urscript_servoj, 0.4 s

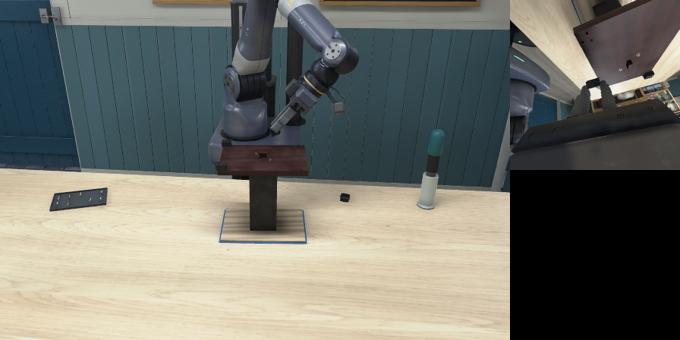R joints -39 28 90 -31 88 -44, 399 128 244, 5 -65 -76, 100 4 3, 22. Torso joints 466. Base. Camera 1507 201 649, -90 -10 -43, -11 99 -1
servoj([-0.6869, 0.4806, 1.5789, -0.5494, 1.5419, -0.7633])
rq_move(205)
set_torso([0.466])
set_base([0.000, 0.000, 0.0000])

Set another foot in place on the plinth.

servoj([-0.8272, 0.7093, 1.3911, -0.6515, 1.7741, -0.6853])
rq_move(254)
set_base([0.000, 0.000, 0.0001])
